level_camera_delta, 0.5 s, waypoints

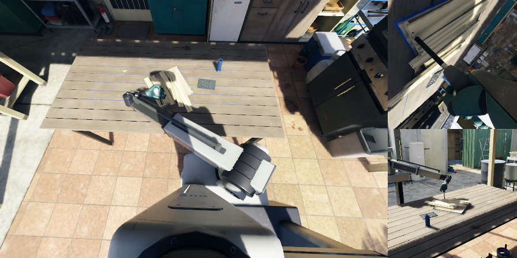R -182 731 533, 98 15 -9, 5 25 97, 0, tips 36 66 101, 19 32 73, 6 28 74, -9 26 69, -21 27 67. Base. Camera 884, 0 93 36, 100 0 0

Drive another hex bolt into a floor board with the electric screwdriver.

R498503501498501493500t498503499i500499495m500500500r499503484l505502485 B500500500
